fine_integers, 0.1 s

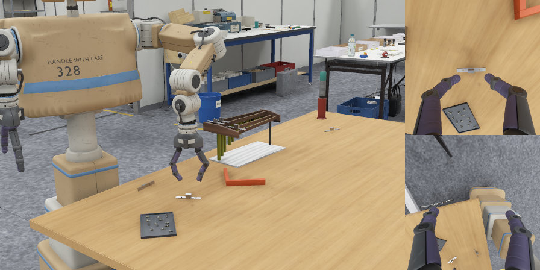R 303 -319 215, -10 0 -100, -100 -1 10, 126, tips 0 -74 146, 0 74 147. L 402 185 71, 0 1 -100, 71 70 0, 46, tips 0 31 146, 0 -31 147. Base. Camera 1700 -652 640, -79 54 -27, 57 82 -3
30309,-31853,21506,21772,-21643,-1027,12610,0,-7421,14649,0,7352,14662,40205,18461,7101,-12155,-28922,-64,4582,0,3135,14624,0,-3107,14678,0,0,0

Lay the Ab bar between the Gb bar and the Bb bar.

30306,-31846,21505,21776,-21640,-1025,12610,0,-7412,14653,0,7359,14656,40588,17478,5507,-11636,-29217,-76,4592,0,3143,14622,0,-3115,14672,7,-5,-3
